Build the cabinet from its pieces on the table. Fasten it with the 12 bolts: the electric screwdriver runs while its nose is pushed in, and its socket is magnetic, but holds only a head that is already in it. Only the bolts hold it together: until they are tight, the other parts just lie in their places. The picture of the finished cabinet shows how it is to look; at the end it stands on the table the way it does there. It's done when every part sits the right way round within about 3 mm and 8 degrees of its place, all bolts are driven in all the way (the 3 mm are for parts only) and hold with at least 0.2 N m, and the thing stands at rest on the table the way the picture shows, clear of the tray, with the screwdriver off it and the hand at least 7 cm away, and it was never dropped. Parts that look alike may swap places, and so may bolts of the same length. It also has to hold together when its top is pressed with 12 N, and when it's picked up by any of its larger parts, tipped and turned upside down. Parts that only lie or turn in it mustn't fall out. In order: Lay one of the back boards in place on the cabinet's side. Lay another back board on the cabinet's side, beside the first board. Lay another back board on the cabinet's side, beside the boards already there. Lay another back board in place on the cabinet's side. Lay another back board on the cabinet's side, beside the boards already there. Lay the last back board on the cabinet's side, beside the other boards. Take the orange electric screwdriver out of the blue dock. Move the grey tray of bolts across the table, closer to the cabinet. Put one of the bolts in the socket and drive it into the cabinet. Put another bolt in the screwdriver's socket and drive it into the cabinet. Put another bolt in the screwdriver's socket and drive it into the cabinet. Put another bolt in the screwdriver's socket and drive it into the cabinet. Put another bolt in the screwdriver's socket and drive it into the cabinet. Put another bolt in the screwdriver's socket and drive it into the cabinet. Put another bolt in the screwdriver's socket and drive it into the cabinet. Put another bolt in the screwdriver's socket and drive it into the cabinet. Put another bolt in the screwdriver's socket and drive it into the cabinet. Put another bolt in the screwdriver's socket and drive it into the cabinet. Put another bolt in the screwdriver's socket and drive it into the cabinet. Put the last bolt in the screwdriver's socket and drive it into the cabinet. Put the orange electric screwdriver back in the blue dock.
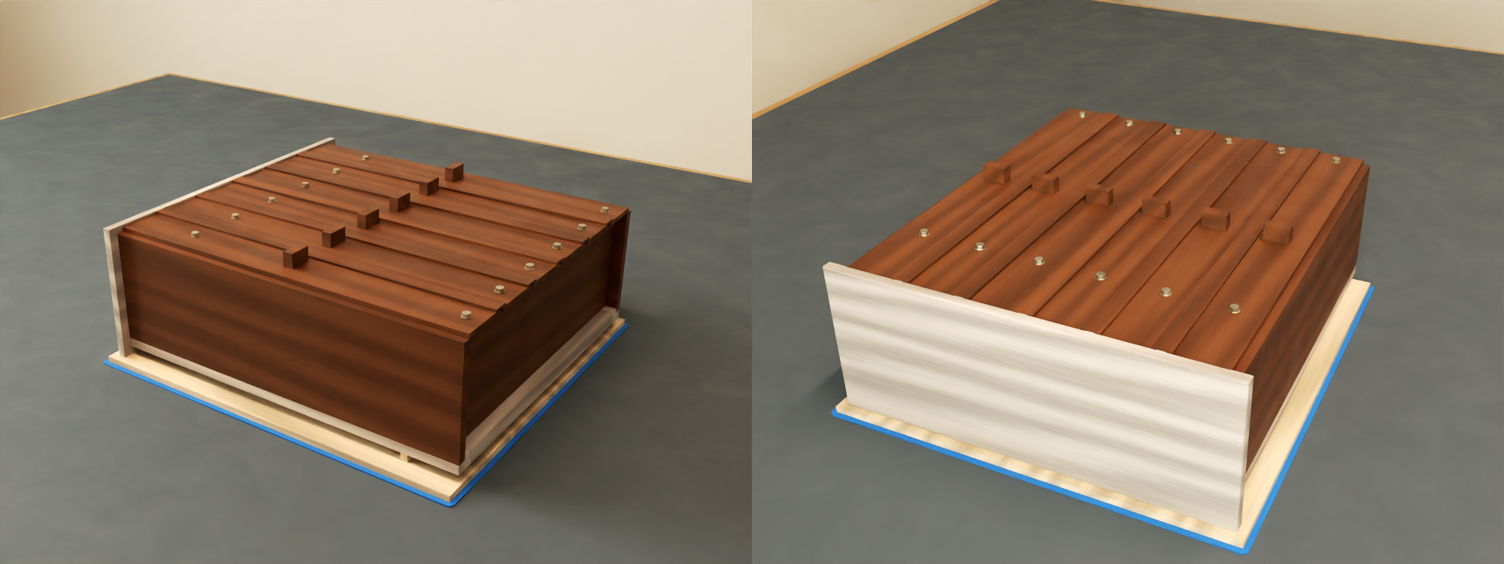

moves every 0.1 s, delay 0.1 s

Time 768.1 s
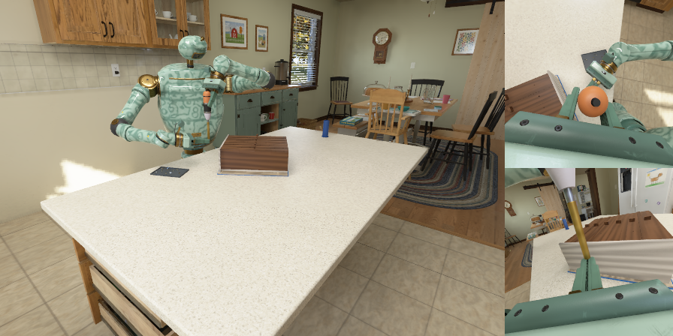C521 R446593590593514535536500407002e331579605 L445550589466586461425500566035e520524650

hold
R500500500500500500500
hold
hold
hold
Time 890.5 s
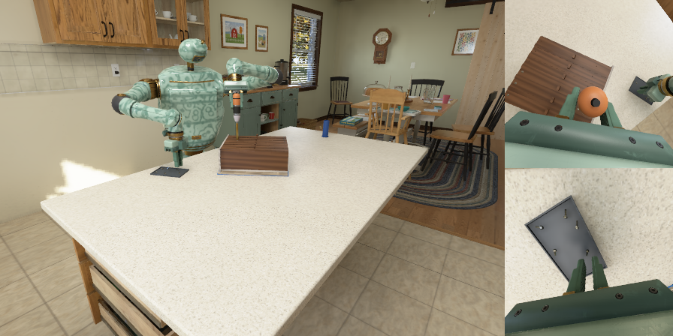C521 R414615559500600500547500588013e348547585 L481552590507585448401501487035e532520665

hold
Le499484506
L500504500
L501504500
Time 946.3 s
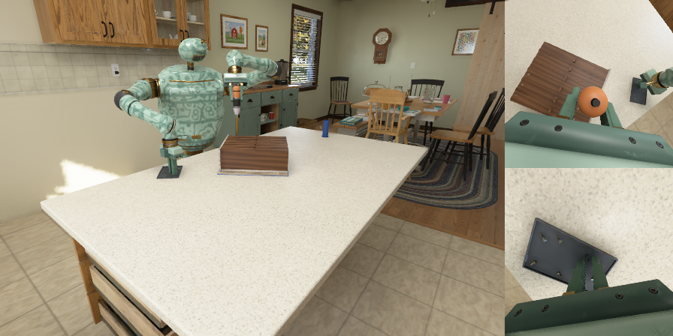C521 R410620549500600500573500432013e352543585 L481544590507585448401501487035e530511667

hold
R499500500500500500503
R499500500500500500497
R500500500500500500497
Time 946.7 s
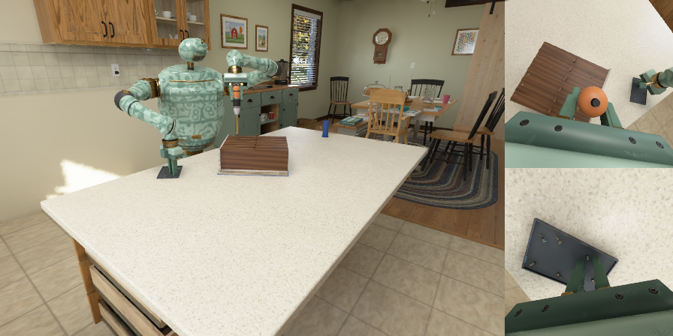C521 R410620549500600500573500432010e351543585 L481544590507585448401501487035e530511667

R500500501500500500497
R500500501499500500497
R499500501500500500497
R500500500500500500497
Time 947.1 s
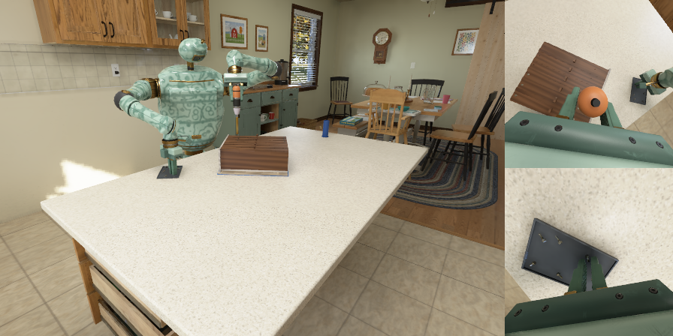C521 R410620549500600500573500432010e351543585 L481544590507585448401501487035e530511667

R500500500
R500500501500499500497
hold
R500500501500500500500
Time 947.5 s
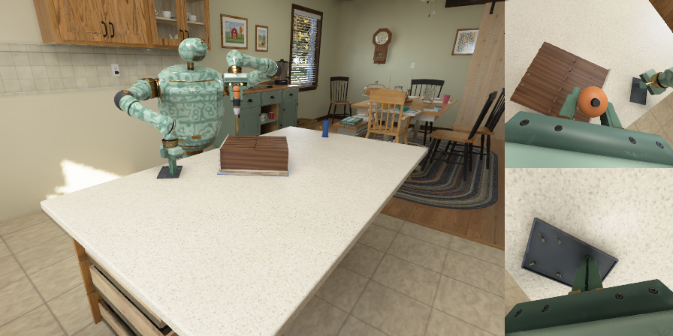C521 R410620549500600500574500432002e351543585 L481544590507585448401501487035e530511667

hold
hold
R499500501500500500506
hold
hold
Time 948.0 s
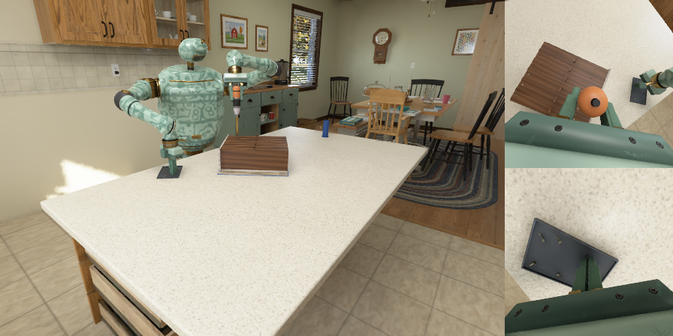C521 R410620549500600500573500432002e351543585 L481544590507585448401501487035e530511667

R500500500
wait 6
L499498501
R500495501500500499500 L495499501500503500500
R502489504501501497500 L489499500500506500500
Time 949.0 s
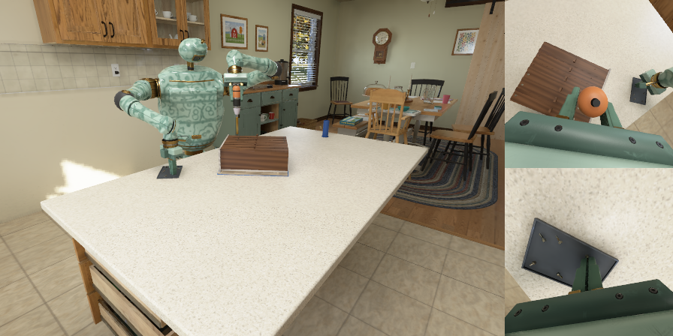C521 R410620549500600500573500432002e351543585 L481544590507585448401501488035e530511666

R508482511504504491500 L479499499500512500500
R516479520507506485500 L469499498500518500500
R525480531512509477500 L460501498500524500500
R532481540516511471500 L453502498500527500500
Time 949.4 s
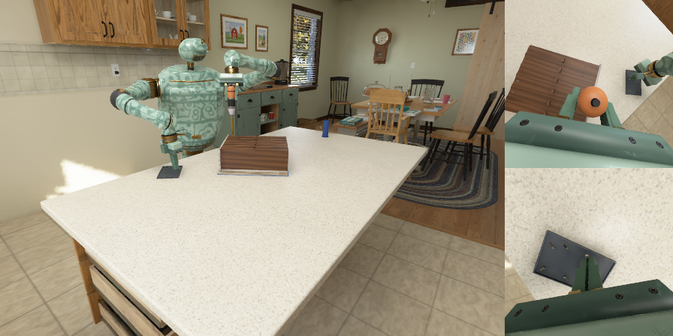C521 R415613555517598506568493427002e342544586 L471544589496585448400501509035e527513661

R536480544519512468500 L451503498500529500500
R538479544520512467500 L453504499499529500500
R539480543522511468500 L462506499499526501500
R537481542522510469500 L473508499500521501500
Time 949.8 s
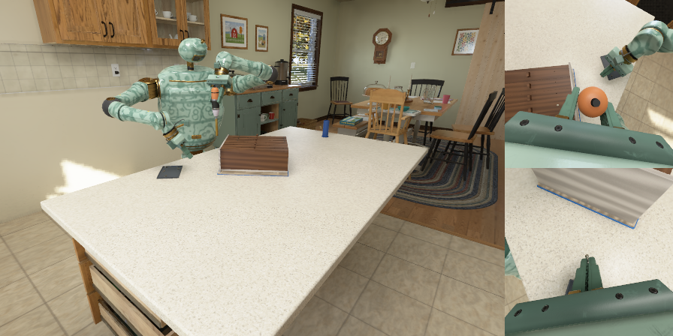C521 R431605573561576524549488414002e332558591 L450546588475585454413501550035e522519652

R532481537521508472500 L485508500500515500500
R524481530519506476500 L493506501500509500500
R516485521514504482500
R509489512509503488500
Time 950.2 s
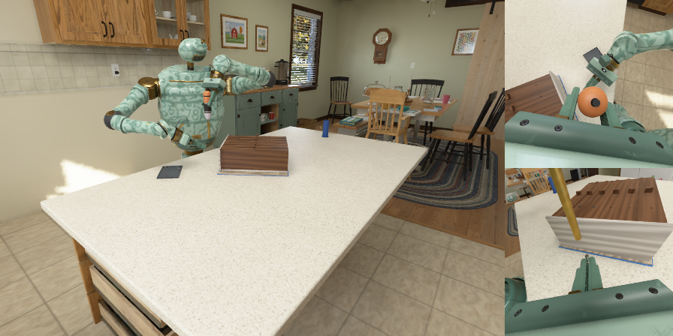C521 R443597587586540533537497407002e330573598 L444550588466586461425501566035e520524649

R504494505505501494500
R501497502 L500499501
L500499501
hold
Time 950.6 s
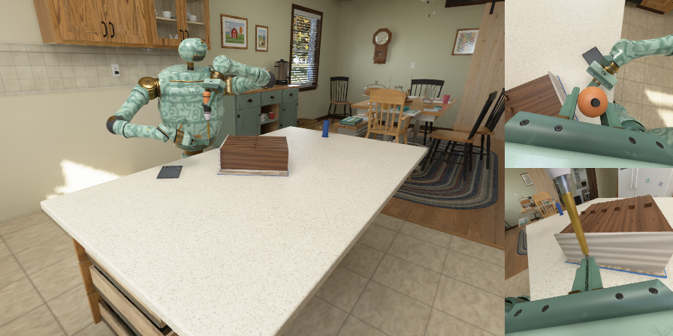C521 R445595589589531534535500406002e330575599 L444550588466586461424500565035e520524649

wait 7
R501499501500500500504
R502497501
R502496501
R501496501
